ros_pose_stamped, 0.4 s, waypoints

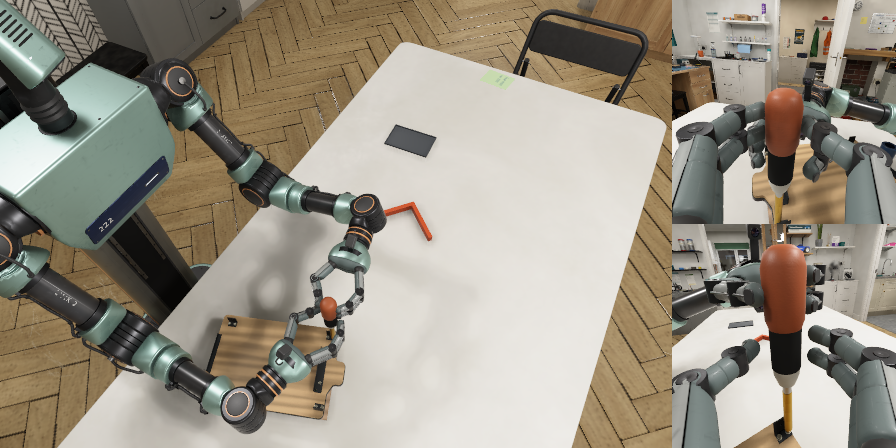R 603 17 214, 19 98 1, 98 -19 1, 44, tips 0 -31 145, 12 30 147, -12 30 146. L 604 30 262, 16 -99 -1, -99 -16 1, 27, tips 0 22 144, 12 -22 146, -12 -23 146. Base. Camera 833 -250 1088, -32 46 -83, 86 51 -5
right_pose: {position: {x: 0.6029, y: 0.0165, z: 0.2141}, orientation: {x: -0.541, y: -0.452, z: -0.549, w: 0.448}}
right_gripper: {position: 0.0436}
right_thumb: {thumb_x: 0.0000, thumb_y: -0.0311, thumb_z: 0.1454}
right_index: {index_x: 0.0115, index_y: 0.0298, index_z: 0.1465}
right_middle: {middle_x: -0.0115, middle_y: 0.0295, middle_z: 0.1464}
left_pose: {position: {x: 0.6043, y: 0.0300, z: 0.2620}, orientation: {x: 0.543, y: -0.461, z: 0.532, w: 0.458}}
left_gripper: {position: 0.0274}
left_thumb: {thumb_x: 0.0000, thumb_y: 0.0220, thumb_z: 0.1443}
left_index: {index_x: 0.0115, index_y: -0.0225, index_z: 0.1460}
left_middle: {middle_x: -0.0115, middle_y: -0.0225, middle_z: 0.1460}
base: {forward: 0.0000, left: 0.0000, turn_left: 0.000}

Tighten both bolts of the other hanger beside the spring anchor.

right_pose: {position: {x: 0.6022, y: 0.0174, z: 0.2104}, orientation: {x: -0.542, y: -0.452, z: -0.550, w: 0.448}}
right_gripper: {position: 0.0441}
right_thumb: {thumb_x: 0.0000, thumb_y: -0.0315, thumb_z: 0.1453}
right_index: {index_x: 0.0115, index_y: 0.0299, index_z: 0.1465}
right_middle: {middle_x: -0.0115, middle_y: 0.0297, middle_z: 0.1463}
left_pose: {position: {x: 0.6031, y: 0.0301, z: 0.2585}, orientation: {x: 0.542, y: -0.461, z: 0.533, w: 0.457}}
left_gripper: {position: 0.0122}
left_thumb: {thumb_x: 0.0000, thumb_y: -0.0087, thumb_z: 0.1285}
left_index: {index_x: 0.0115, index_y: 0.0045, index_z: 0.1342}
left_middle: {middle_x: -0.0115, middle_y: 0.0029, middle_z: 0.1356}
